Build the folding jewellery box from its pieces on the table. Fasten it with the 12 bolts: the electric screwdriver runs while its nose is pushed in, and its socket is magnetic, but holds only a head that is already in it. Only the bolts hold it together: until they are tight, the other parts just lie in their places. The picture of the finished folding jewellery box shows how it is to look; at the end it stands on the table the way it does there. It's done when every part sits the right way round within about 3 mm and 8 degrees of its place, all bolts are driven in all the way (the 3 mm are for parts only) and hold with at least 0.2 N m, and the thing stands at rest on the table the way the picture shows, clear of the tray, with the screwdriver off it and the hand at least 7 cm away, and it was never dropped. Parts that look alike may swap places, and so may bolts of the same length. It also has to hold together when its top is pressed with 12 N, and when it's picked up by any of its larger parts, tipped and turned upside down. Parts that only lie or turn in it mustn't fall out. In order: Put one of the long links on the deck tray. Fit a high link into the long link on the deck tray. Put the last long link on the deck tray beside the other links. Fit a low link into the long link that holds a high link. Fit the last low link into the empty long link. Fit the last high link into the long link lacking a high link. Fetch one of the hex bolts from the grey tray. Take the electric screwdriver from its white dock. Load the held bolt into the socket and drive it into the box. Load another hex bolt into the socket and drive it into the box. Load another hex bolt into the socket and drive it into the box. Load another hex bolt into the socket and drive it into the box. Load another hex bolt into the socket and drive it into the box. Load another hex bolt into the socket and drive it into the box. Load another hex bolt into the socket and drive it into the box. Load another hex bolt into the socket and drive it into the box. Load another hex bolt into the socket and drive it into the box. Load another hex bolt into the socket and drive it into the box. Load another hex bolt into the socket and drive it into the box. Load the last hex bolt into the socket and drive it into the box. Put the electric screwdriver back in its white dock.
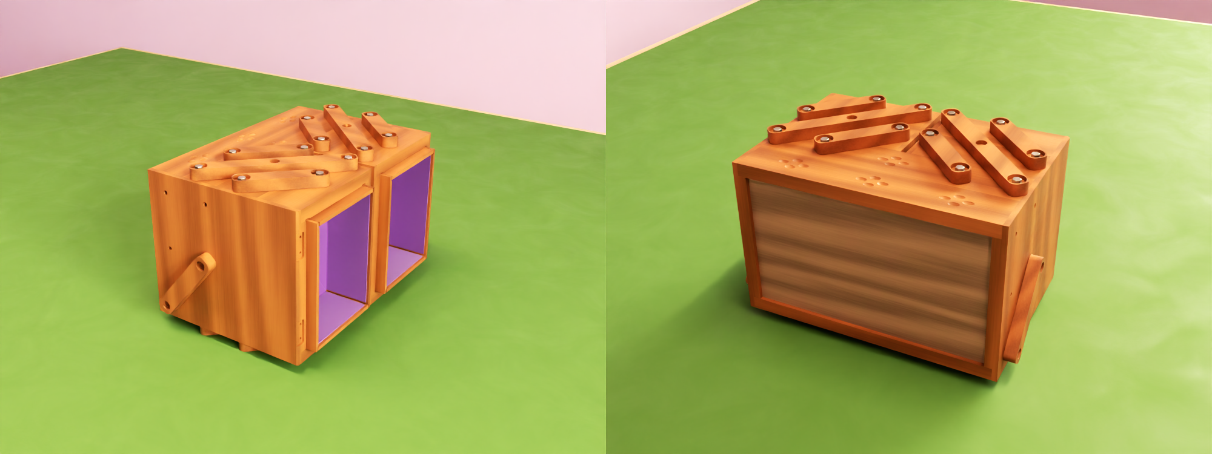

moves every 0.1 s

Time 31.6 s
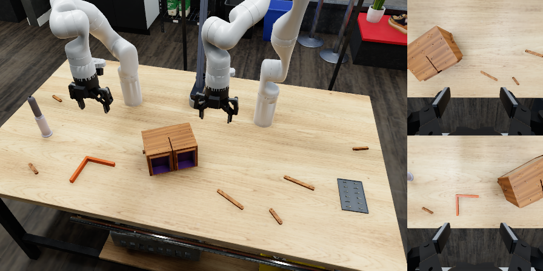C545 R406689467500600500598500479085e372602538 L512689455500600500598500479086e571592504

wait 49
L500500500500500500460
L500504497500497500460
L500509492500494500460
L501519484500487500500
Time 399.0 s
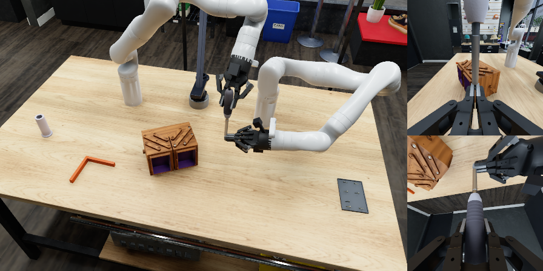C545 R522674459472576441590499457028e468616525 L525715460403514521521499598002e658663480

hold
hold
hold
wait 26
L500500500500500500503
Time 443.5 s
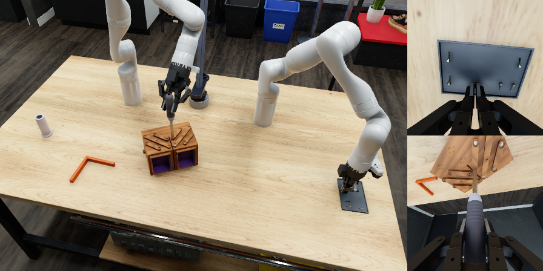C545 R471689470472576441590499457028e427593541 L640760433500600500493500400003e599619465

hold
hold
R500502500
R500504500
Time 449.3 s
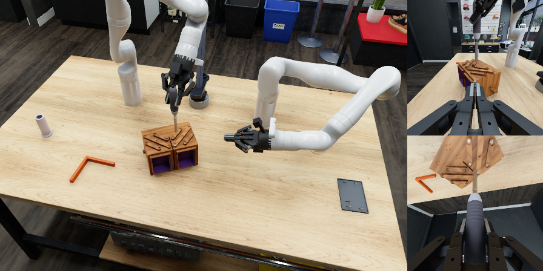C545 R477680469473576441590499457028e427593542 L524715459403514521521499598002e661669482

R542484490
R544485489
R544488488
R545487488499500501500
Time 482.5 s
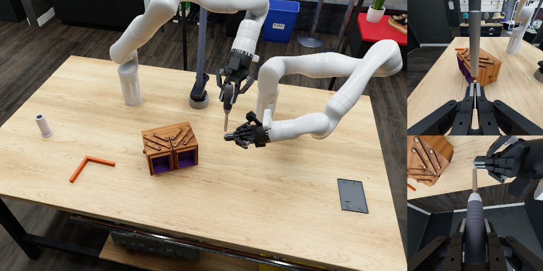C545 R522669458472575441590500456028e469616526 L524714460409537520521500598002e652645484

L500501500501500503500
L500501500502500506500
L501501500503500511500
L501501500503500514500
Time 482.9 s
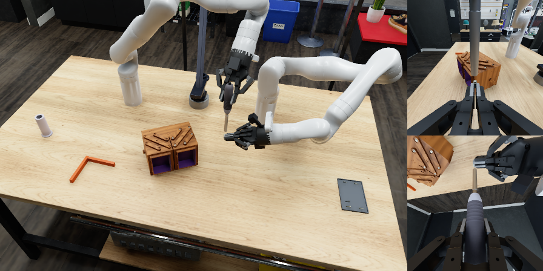C545 R522669458472575441590500456028e469616526 L524714460406528521522499598002e656655483

L501501499503500511500
L500500500502500507500
L499500500
hold
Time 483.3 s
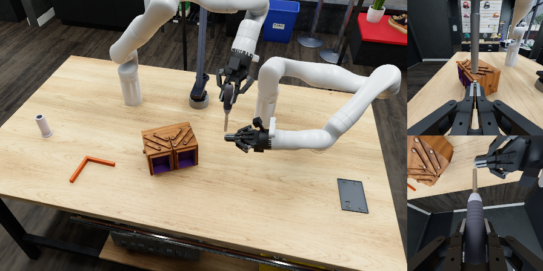C545 R522669458472575441590500456028e469616526 L525715460404516521521499598002e660668482

hold
hold
hold
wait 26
R500501500
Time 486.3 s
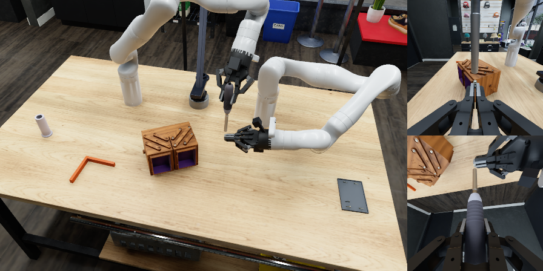C545 R522669458472575441590500456028e469616526 L524715460404516521521499598002e660667482

R499504500
R499507500
R500507500
R501506501
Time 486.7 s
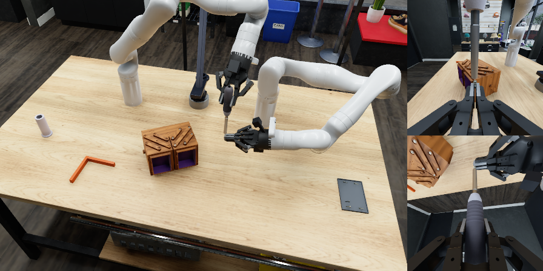C545 R522672458472575441590500456028e468616525 L524715460404516521521499598002e660667482

R500505501
R499504500
R499502500
R500501500
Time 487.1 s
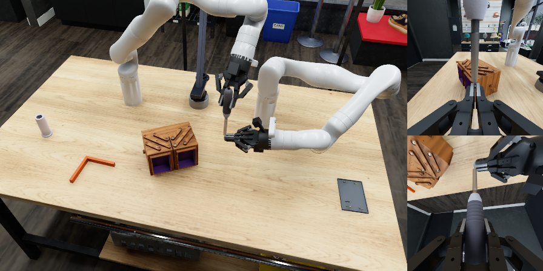C545 R521673458471575441590500456028e468616525 L524715460404516521521499598002e660667482

R501501499
R501501500
R501501502
R500501503
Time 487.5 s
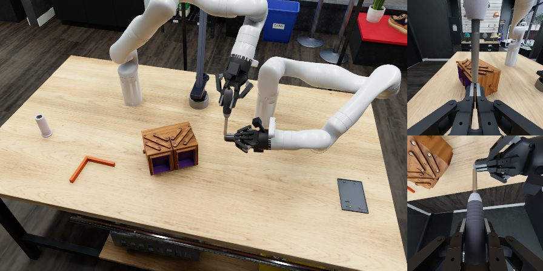C545 R522674459472575441590500456028e468616525 L524715460404516521521499598002e660667482

R498501500
R498501498
R501501499 L501499500500500501500
R502501501
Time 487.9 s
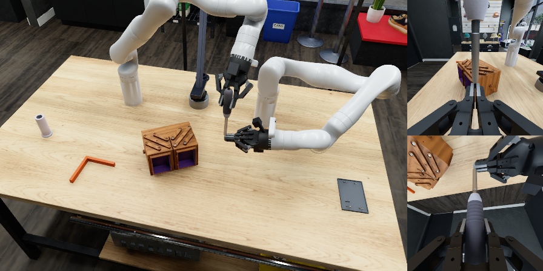C545 R522674459472576441590500456028e468616525 L525715460404516521521499598002e660668482

R499502502
hold
R500502497
hold
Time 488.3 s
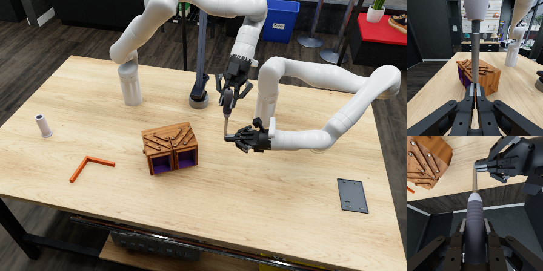C545 R522674458472576441590500456028e468616525 L525715459404516521521499598002e660668482

R501503501
R500502503
R499502500
R498503498
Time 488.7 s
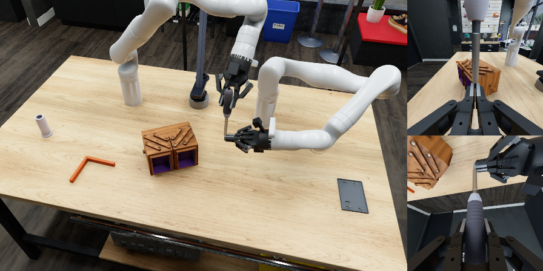C545 R522674459472575441590499457028e468616525 L525715460404516521521499598002e660668482

R501505498
R503507499
R503510500
R502510500
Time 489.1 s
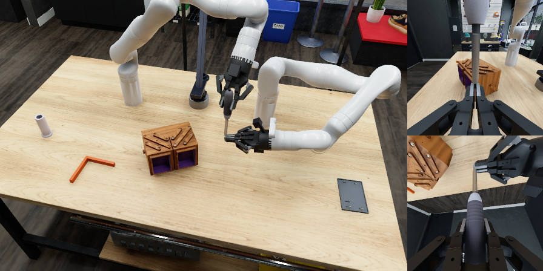C545 R522675458471575441590500456028e469617525 L525715459404516521521499598003e660668482

R502509500
R502505500
R501500500
R501498500
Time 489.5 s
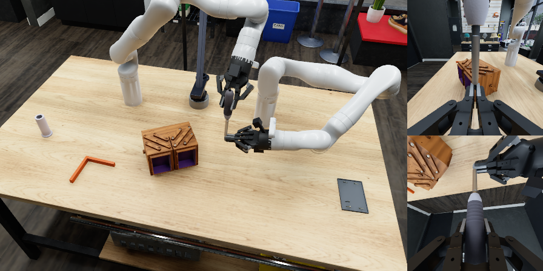C545 R522675458471575441590500456028e469617525 L525715460404516521522499598003e660668482

R500498500
R500500500
hold
hold
hold
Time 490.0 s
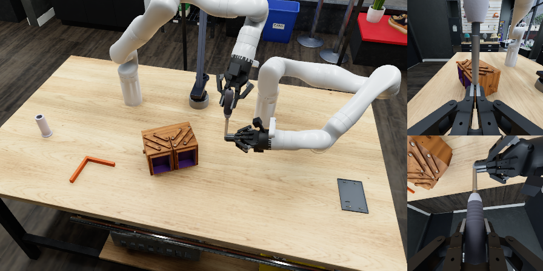C545 R522674458472575441590500456028e469617525 L525715460404516521522499598002e660668482

hold
hold
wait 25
L500499500500500500503
hold
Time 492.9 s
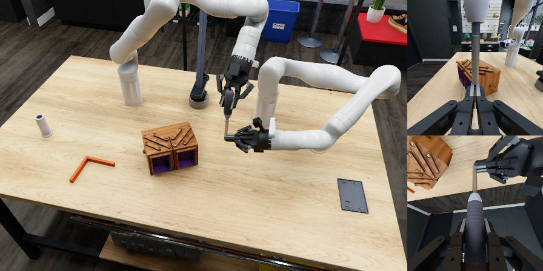C545 R522674459472575441590500456028e469617525 L525715460404516521521499598008e660668482

hold
hold
R500499500 L501499500
R497495500 L506499498
R492492502 L514498496
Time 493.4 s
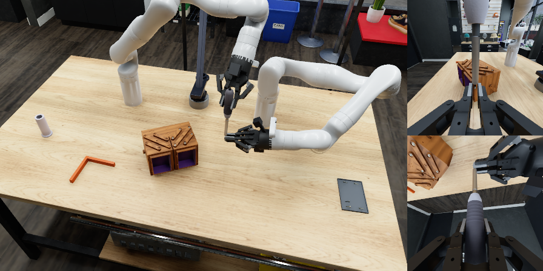C545 R522674459471575441590500457028e469617525 L525714459404516521522499598008e661667482

R480492505 L527500494499500497500
R468496508 L539502493499500494500
R458501509e458474505 L547507493498500489500
R456504511 L550513493497500485500
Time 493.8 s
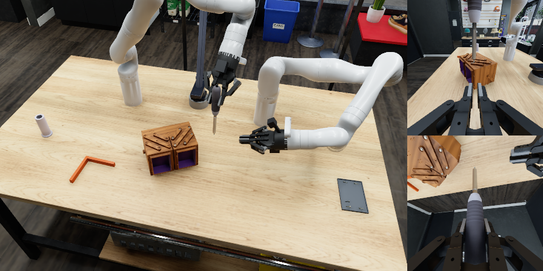C545 R509673461472575440590499457028e456607527 L541715457405525520521499598008e663658492

R456505513 L551516493496501483500
R456505513 L552517492496501482500
R454505513 L552517492496501482500
R454506513 L551516493496501482500
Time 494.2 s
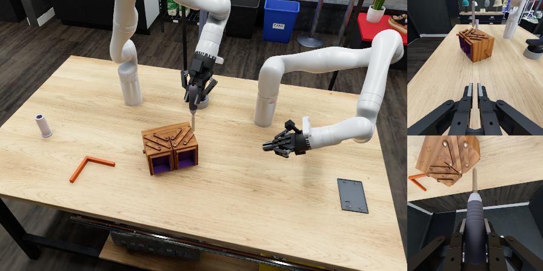C545 R490676466472575440590499457028e439598534 L563722454415549518521500598008e659643500

R454506512 L551516494496501482500
R455505512 L552517494496500482500
R454505512 L552517494496500482500
R455506513 L553516493496501482500
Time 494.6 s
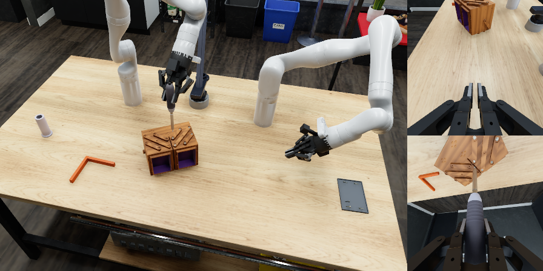C545 R470679471472575440590499457028e424591546 L585729452430570515521500598008e655633506

R458508512 L553515492496501482500
R465509511 L552514491495501482500
R477511507 L552514491495501482500
R490510503 L552514491496501482500
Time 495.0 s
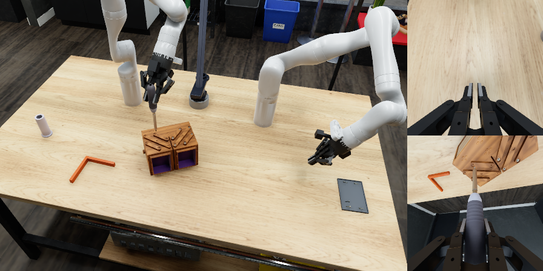C545 R455683475472575440590499457028e416588558 L607735449450586511522501598008e650626507

R497506501 L552514492496501482500
L551515493496501481500
L551515494495501481500
L550515493495501482500
